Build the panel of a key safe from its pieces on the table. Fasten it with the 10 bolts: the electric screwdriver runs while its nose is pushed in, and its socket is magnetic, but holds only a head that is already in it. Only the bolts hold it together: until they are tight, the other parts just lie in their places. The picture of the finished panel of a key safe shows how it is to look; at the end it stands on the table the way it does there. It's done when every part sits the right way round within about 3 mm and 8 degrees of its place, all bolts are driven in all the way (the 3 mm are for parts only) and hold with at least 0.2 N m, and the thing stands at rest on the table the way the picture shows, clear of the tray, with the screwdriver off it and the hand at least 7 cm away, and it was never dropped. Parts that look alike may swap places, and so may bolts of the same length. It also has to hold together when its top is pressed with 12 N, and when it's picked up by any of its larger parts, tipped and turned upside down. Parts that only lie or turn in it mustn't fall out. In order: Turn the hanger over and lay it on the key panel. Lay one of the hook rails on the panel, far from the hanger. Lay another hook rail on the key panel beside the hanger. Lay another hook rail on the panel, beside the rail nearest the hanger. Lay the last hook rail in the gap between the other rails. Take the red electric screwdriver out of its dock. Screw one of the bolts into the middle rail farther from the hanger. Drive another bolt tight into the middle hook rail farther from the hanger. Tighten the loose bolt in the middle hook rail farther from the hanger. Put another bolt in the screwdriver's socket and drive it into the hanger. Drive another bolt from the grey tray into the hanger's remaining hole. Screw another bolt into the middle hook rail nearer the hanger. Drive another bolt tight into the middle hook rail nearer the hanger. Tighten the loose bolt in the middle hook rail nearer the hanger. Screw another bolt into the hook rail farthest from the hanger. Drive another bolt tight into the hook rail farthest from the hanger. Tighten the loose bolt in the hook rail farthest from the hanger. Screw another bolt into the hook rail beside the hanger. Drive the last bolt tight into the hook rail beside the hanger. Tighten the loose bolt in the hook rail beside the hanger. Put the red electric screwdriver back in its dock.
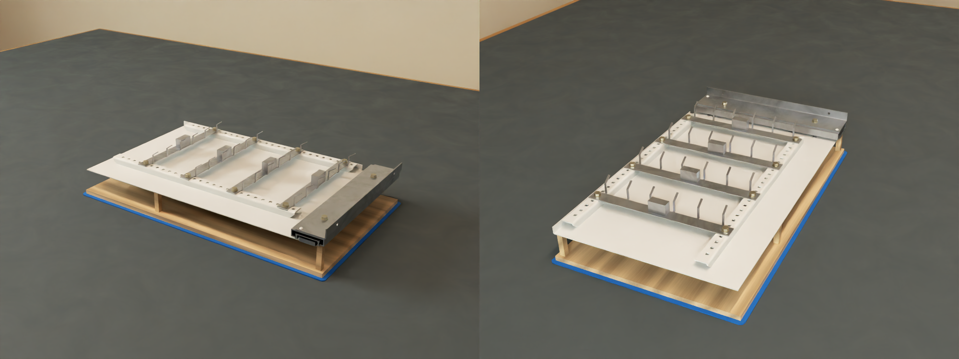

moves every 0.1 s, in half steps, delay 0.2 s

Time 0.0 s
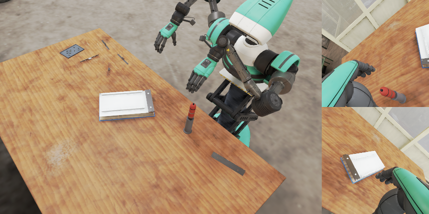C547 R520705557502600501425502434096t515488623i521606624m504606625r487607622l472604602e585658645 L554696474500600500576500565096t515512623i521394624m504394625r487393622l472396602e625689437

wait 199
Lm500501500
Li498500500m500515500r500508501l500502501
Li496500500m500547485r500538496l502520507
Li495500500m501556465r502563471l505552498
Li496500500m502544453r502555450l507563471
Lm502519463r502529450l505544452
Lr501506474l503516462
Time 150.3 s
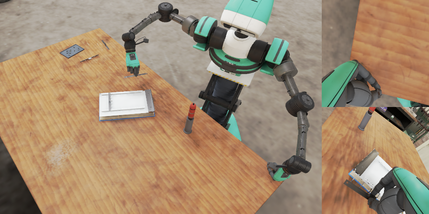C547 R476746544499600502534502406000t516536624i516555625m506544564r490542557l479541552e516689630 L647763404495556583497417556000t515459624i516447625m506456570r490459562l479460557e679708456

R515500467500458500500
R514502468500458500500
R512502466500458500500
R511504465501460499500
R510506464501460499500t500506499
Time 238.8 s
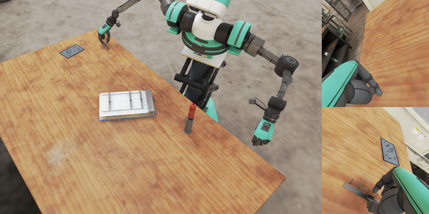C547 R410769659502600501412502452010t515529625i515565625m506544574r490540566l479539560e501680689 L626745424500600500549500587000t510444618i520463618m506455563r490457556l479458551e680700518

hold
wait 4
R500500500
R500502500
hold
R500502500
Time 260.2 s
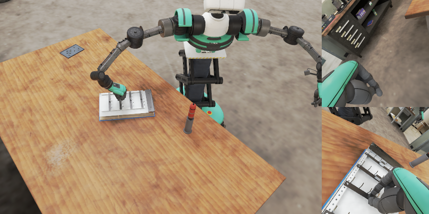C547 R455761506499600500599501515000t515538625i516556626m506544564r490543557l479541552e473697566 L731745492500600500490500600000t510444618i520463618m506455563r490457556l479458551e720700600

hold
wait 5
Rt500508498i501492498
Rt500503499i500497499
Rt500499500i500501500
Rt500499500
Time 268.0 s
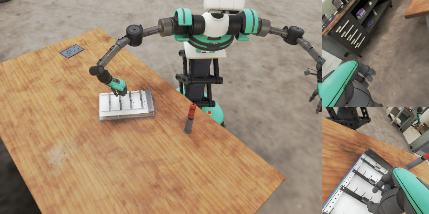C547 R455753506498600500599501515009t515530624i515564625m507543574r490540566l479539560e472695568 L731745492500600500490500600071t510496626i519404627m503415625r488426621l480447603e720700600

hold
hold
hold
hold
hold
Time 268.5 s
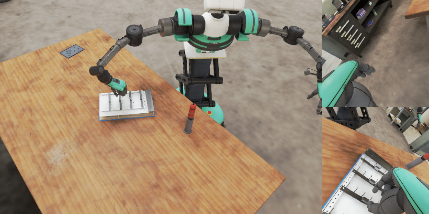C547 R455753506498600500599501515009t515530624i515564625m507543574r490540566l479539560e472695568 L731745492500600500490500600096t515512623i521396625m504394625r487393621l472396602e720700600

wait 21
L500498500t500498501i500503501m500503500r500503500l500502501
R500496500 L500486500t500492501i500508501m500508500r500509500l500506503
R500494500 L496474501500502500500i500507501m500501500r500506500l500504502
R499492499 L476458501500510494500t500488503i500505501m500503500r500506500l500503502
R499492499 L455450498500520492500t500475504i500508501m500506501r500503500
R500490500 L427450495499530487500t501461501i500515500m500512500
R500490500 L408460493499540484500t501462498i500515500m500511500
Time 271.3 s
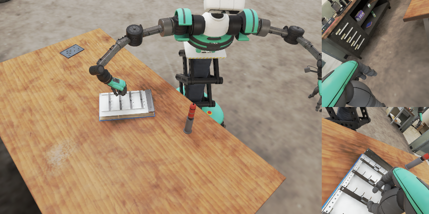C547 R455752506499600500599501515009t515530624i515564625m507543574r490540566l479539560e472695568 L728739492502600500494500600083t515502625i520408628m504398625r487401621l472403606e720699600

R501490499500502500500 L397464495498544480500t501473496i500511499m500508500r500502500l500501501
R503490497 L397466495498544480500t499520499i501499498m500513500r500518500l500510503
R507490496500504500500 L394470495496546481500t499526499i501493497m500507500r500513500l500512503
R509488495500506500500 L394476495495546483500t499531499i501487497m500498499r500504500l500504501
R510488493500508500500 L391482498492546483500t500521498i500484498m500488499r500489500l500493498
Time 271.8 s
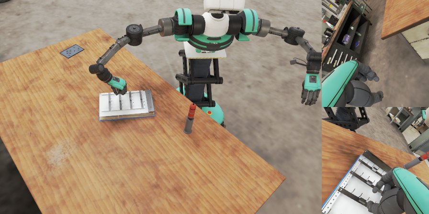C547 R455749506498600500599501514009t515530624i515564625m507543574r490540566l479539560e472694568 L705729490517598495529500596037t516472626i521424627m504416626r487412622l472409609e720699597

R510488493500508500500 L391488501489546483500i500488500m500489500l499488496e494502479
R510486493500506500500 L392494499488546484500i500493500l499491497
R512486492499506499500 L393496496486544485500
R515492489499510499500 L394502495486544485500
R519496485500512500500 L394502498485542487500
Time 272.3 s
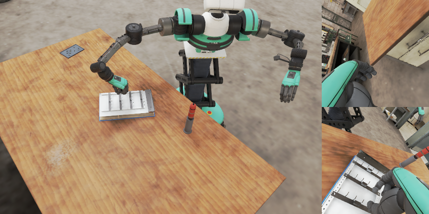C547 R458746504498600501600502508009t515530624i515564625m507543574r490540566l479539560e471693570 L678725489527594477564500577079t515500624i521406625m504406625r487405622l472405607e718701591

R522496485500514500500 L395502499482542487500
R523494484500514500500 L394500501481542488500
R522496485500516500500 L392498499481540488500e479512460
R523498484500514500500 L391498498479540489500
R523498484499514499500 L391502498476538489500
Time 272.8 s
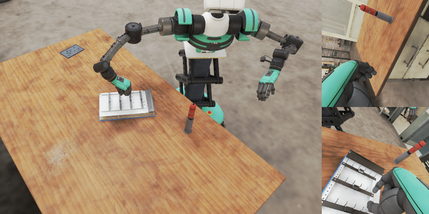C547 R463745500499600501600501497009t515530624i515564625m507543574r490540566l479539560e471693572 L651725488525585454588500548080t515501624i521406625m504406626r487405622l472405607e714705582

R523498484499514499500 L394504498475538491500
R523498484500516500500 L395504499475536491500
R522498485500516500500 L397504498473536492500
R520500484500516500500 L397504498472534493500
R522500482500516500500 L397504498470532495500e463520461
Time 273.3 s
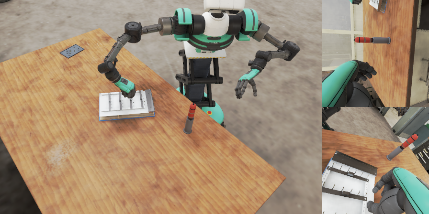C547 R469745496499600501599502483009t515530624i515564625m507543574r490540566l479539560e470693573 L623725486514571431598498517080t515501624i521406625m504406626r487405622l472404607e706710571

R523500484500514500500 L395506496469530496500
R522500485497514500500 L395512496469528496500
R520498487497514500500 L395516496468528497500
R517498489500512500500 L398520497466526496500
R513498491500510500500 L400526495465524497500
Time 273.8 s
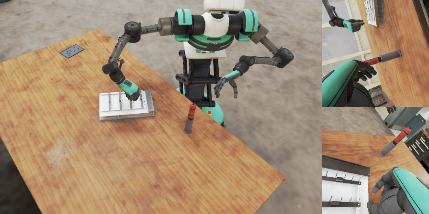C547 R474745491499600501596502471009t515530624i515564625m507543574r490540566l479539560e469694575 L596726484496551414599494492080t515501624i521406625m504406626r487405622l472404607e696716561

R513500491500508500500 L400530495466522499500
R512500492500508500500 L400534495466520502500
R513498493500506500500 L401534497466518502500
R513498493500506500500 L418530497472516502500
R512498492499508499500 L439520497480512502500
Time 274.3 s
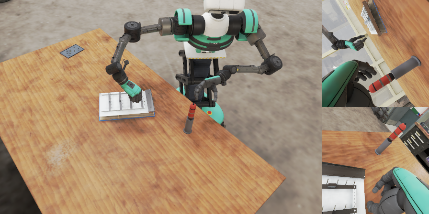C547 R477745489499600501593502464009t515530624i515564625m507543574r490540566l479539560e469694576 L572731483481527406597488477080t515501624i521406625m504406626r487405622l472404607e681726555

L468510497489506502500
hold
R501500501
L503500500
hold
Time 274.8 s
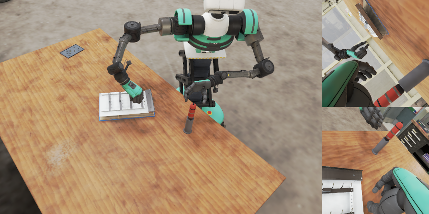C547 R480745488499600501591501459009t515530624i515564625m507543574r490540566l479539560e469694576 L558735482472512405595485471080t515501624i521406625m504406626r487405622l472404607e671732554

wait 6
L500500500
L498504486
L493510469
L488520449
L484528433
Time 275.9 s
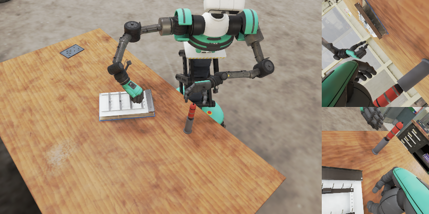C547 R480745488499600501591501459009t515530624i515564625m507543574r490540566l479539560e469694576 L558736482472512405595485471080t515501624i521406625m504406626r487405622l472404607e671732554

L480530423500502500500
L477524420
L476516419
L477510423
L482502437
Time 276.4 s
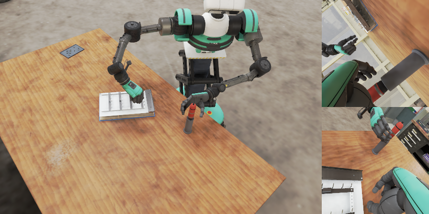C547 R480745488499600501591501459009t515530624i515564625m507543574r490540566l479539560e469694576 L553742463472512405594485470080t515501624i521406625m504406626r487405622l472404607e661726548

L487498454
L492498471
L496498481
hold
hold
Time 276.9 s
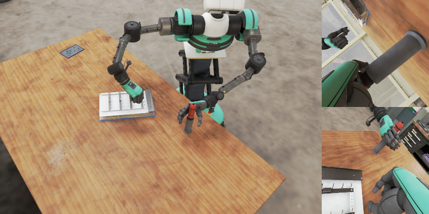C547 R480745488499600501591501459009t515530624i515564625m507543574r490540566l479539560e469694576 L549743450472511405594485470080t515501624i521406625m504406626r487405622l472404607e649715542

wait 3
Lt500498500i500505500
Lt506485501i500525495m500514497r500507500l500501500
Lt512470498i500553469m501542481r501531493l502519504
Lt516451488i499547446m501552456r502553468l506549493
Lt512452483i500524447m501539447r502550447l507559466
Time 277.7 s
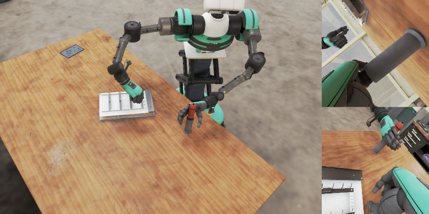C547 R480745488499600501591501459009t515530624i515564625m507543574r490540566l479539560e469694576 L549743449472512405594485470072t516498624i521414625m504408625r487406622l472405607e648713541

Lt507465483i500501470r502527448l504538448
Lt503482489i500497485m500502479l500511456
Lt502492494i500496488m500498488l497493475
Lt501496496i500494490m500497489r500498489l499493483
L500498508t500494495i500493489m500495490r500497489l500492482
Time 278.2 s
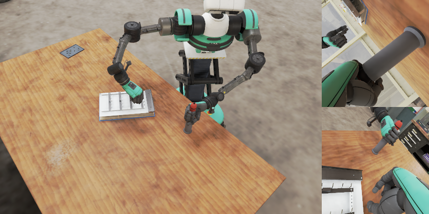C547 R480745487499600501591501459009t515530624i515564625m507543574r490540566l479539560e469694576 L549743448472512405594485470000t533442608i521462573m506463574r490465571l478466568e647713541

L498494507t501496497i500493489m500495489r500497488l500492482
L498488507t500497498i500492489r500496488l501492483
L497474506t500497497i500491488m499494488r500495487
L496460507m499493488r500494487l501492483
L500440508m499492488r500493486
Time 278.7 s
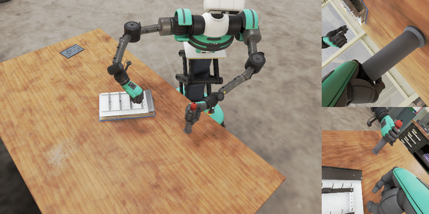C547 R480745487499600501591501459009t515530624i515564625m507543574r490540566l479539560e469694576 L549743448472511405594485470000t535439605i521463569m506464571r490467568l478468565e647713541

L501424507i499490489m500491488r499492486
L501416501m500490487r499492486l501492483
L499418501r499492485
L501414501
L501416501503500500500l501492482
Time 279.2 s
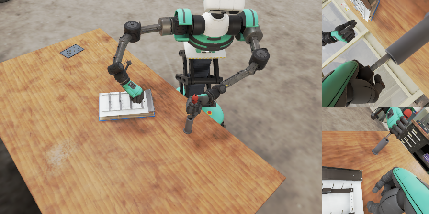C547 R480745488499600501591501459009t515530624i515564625m507543574r490540566l479539560e469694576 L549728449471511405594485470000t534439604i521464568m506464569r491467567l478468565e650703539

L501430501m499490488
L500450503r499491486
L498474504i499490489l501491482
Ll501491481
hold
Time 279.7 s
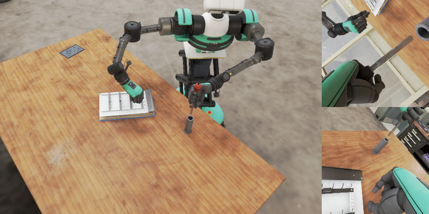C547 R480745488499600501591501459009t515530624i515564625m507543574r490540566l479539560e469694576 L549710449471512405594485470000t534439604i520464568m506464569r491468565l479469564e651687539

hold
L501498501i498489489l501491481
hold
Ll501491480
Lr499491487
hold
Li499489490l501491481
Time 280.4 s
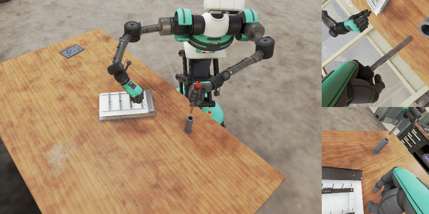C547 R480745488499600501591501459009t515530624i515564625m507543574r490540566l479539560e469694576 L549709449471512405594485470000t534438603i520464568m505465569r491469564l479469563e651686539

hold
hold
hold
hold
Lr499491488
hold
hold
Ll500491481
hold
hold
Li500489490
hold
hold
Lr499490488
hold
Ll500492481
Lm499490487
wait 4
Rt500498501i500503501
Rt500489502i499514502 Ll500491482
Rt500474502i499528502
Rt500465499i500532499
Rt500468497i501528496 Lm500490488
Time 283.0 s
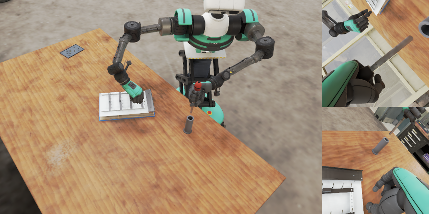C547 R480745488499600501591501459019t515524626i515572627m507544574r490540566l479539560e469694576 L549709449471512405594485470000t535438603i520464568m505465569r491468565l478470563e651686539

hold
hold
hold
hold
hold
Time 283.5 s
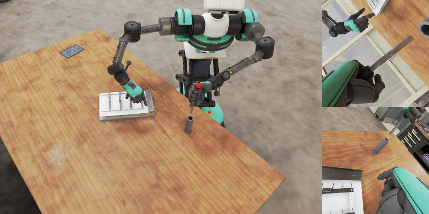C547 R480745488499600501591501459071t515488623i515606624m507544574r490540566l479539560e469694576 L549709449471512405594485470000t535438603i520464568m506465569r491468565l478470563e651686539

hold
R497498497500504500500t500510501i500496501 L501492501
R492500491500510500500t500516502i500490502 L501482501
R486502483499518501500t500515499i500489501e502492496 L507472504504498499500l499492482
R482504475499524501500t500512493i500487498 L518470508511494500500m499490488
R478504468499530501500t500512486i499488492 L538478514520488504500
R474510464500536500500t501511484i500487485 L560508520532482505500e556486508
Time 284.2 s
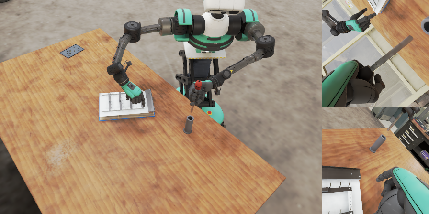C547 R478745486499600501589501454054t515501624i515596626m507544574r490540566l479539560e469693575 L549707449472513405594485470000t535438603i520464568m506465569r491468565l478470563e651682539

R473510459499538501500t501510489i501489485e505502487 L578524522539480510500i499489491e572496510
R470512459500540503500t502511494i502490490 L588534521543478514500l500491482
R470504459497540503500t501510498i501490496 L590528523543476517500
R472510464499540501500t501512499i501491499 L590538526542476518500
R470508459499540501500i501488500 L591538524539478521500
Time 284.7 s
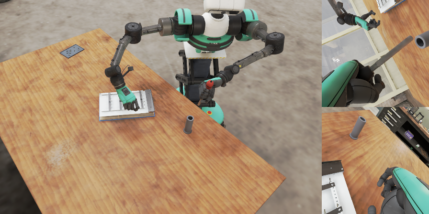C547 R472747476499600501570502429027t516518607i516577609m507544574r490540566l479539560e470693572 L565709453484535408598498482000t535438603i520464568m505465569r491468565l478470563e664679542

R470510457499540501500i501489500 L593540523537478525500l501491482
R469512455498538504500i501495500 L591540524536476530500
R469512458498538504500t500504500i500496500 L590538526533476532500e575540539
R470510459500538503500t500498500i501497499 L591536524530478532500
R474508464499534501500t501503497i502489495m500500498r500500498l500500498 L595534523527478535500
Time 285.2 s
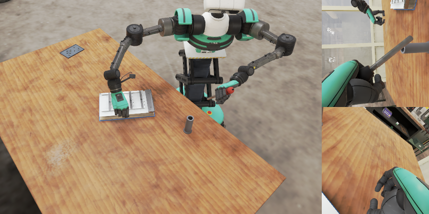C547 R464750465498600501542502409007t517531607i518561608m507544574r490540566l479539560e473693567 L588720460490561422598521504000t535438603i520464568m505465569r491468565l478470563e684686548

R480506467499530501500t501511493i503484491m500500497r500500497 L588532521523480533500
R484504474500524503500t502516491i503484490m500500497l501500497 L572526518517484527500i500489490
R488502481500518503500t499498502i498507504m500500502r500500502l500500501 L545516513509490519500m500490488
R490502493t499497504i498510505r500500502 L520510506505494509500
Rl500500502 L504502502
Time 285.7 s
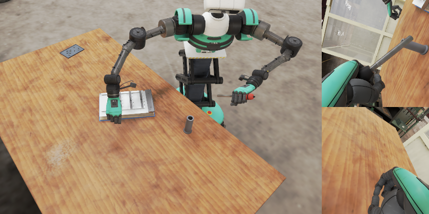C547 R458752456497600502515502401000t518538602i521549603m507544571r490540564l479539558e478694559 L610729465484573434586544528000t535438603i520464568m505465569r491468565l479470563e700696560

R499500501t500499502i499504502r500500501 Ll500491482
hold
hold
B500500498
B501499492
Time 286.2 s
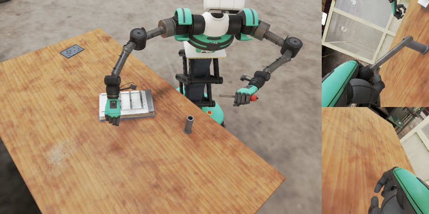C547 R457753455497600502511502401001t517535606i518559608m507544574r490540566l479539559e478694558 L612731466483574435583546531000t535438603i520464568m506465569r491468565l479470563e702698562

B502497482
B502495471
B503493461
B504491451
B504490442
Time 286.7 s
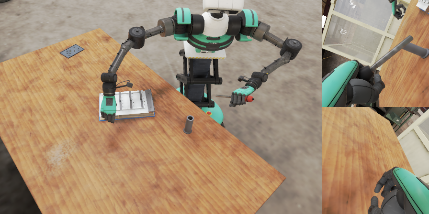C547 R449752461496600502507502400001t518535606i518559608m507544574r490540566l479539559e475694563 L605731464480574436584546527000t535438603i520464568m506465569r491468565l479470563e698698557

L499498501500500500500 B504489435
L500496503m499490488l499492482 B505488428
B506486422
B506486418
B506485415
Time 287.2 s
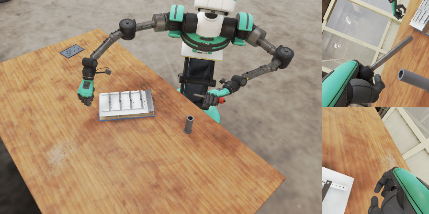C547 R417753487497600503489502401001t518535606i518559608m507544574r490540566l479539559e459694585 L571731462468574440588547511000t535438603i520464568m506465569r491468565l479470563e677698534

Ll500491482 B506485413
B506485413
B506485415
B506485418
Ll500491482 B506486422
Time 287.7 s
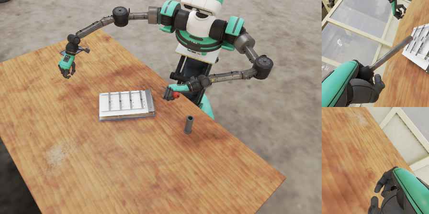C547 R375753546498600503458502409001t518535606i518559608m507544574r490540566l479539559e447694623 L513731474451574454587546483000t535438603i520464568m505465569r491468565l478470562e639698509

Lm500490488 B505488427
B505489433
B504490441
Ll501491482 B504491450
B503493459
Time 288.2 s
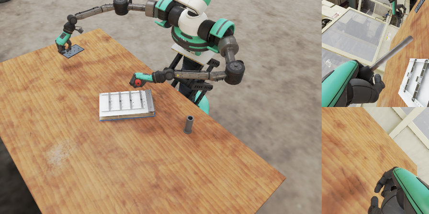C547 R355753603499600504435502424001t518535606i518559608m507544574r490540566l479539559e445694658 L469731497441574468579546460000t535438603i520464568m506465569r491468565l478470562e601698498

B503495469
B502497480
B501498491
hold
hold
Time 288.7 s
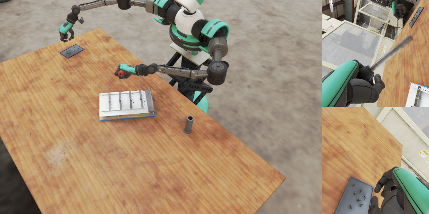C547 R351753633500600504426502433001t518535606i518559608m507544574r490540566l479539559e448694675 L450731513437574476573546450000t535438603i520464568m506465569r491468565l479470562e581698496

hold
Ll500491483
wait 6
R501502501
R497524508
R495550515499502501500
R495546513
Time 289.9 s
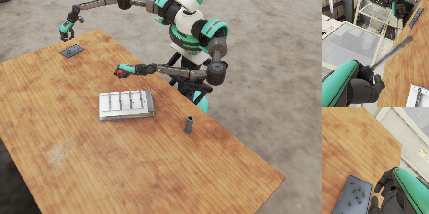C547 R351753634500600504425502433001t518535606i518559608m507544574r490540566l479539559e448694676 L450731513437574477573547450000t535438603i520464568m506465569r491468565l479470563e580698496

R498520507
hold
hold
hold
Ll499491483
